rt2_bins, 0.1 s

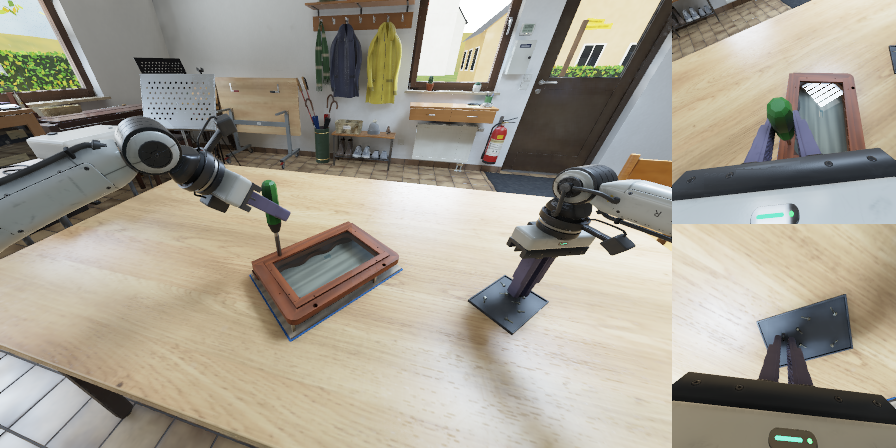R 532 -416 15, 0 0 -100, -10 100 0, 11. L 620 129 169, 55 -45 -71, -64 -77 0, 30. Base. Camera 159 0 439, 84 0 -55, 0 -100 0

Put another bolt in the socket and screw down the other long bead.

0 128 128 128 128 128 128 238 128 128 128 128 128 128 255 128 128 128
